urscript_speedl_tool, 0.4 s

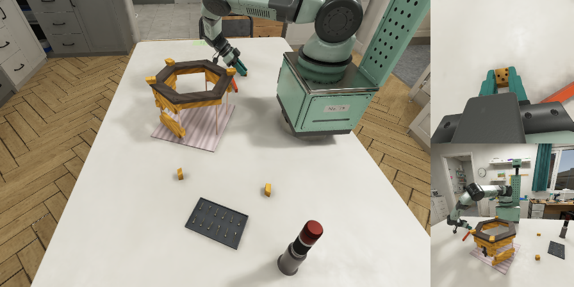R 141 563 1062, 68 71 -17, -24 0 -97, 23. Camera 584, -1 72 70, 100 1 0

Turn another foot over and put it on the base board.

speedl(in_tool([0.028, -0.002, -0.026, -0.01, -0.03, -0.02]), a=5)
rq_move(255)
